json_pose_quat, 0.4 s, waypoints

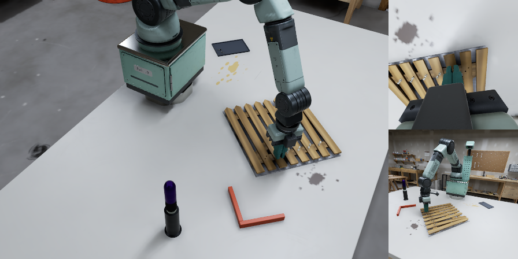R 511 -121 47, -1 0 -100, -67 -75 0, 5. Camera 681 -920 958, -36 59 -72, 85 52 0
{"arm": {"position": [0.511, -0.121, 0.047], "rotation": [0.000, 0.934, -0.357, -0.005], "gripper": 0.005}}

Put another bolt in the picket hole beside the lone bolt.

{"arm": {"position": [0.511, -0.121, 0.042]}}
